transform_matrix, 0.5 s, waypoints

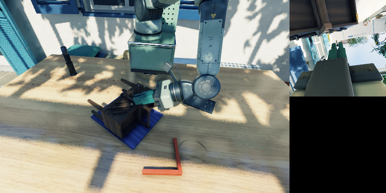R 463 -8 173, -2 -92 -38, 100 -3 3, 6. Camera 816 61 502, -74 -9 -66, -14 99 1
matrix: 0.043 0.999 -0.016 0.463 0.380 -0.031 -0.924 -0.008 -0.924 0.034 -0.381 0.173; gripper: 0.006

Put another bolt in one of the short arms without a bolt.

matrix: 0.062 0.986 -0.153 0.482 0.248 -0.163 -0.955 -0.048 -0.967 0.021 -0.255 0.154; gripper: 0.000
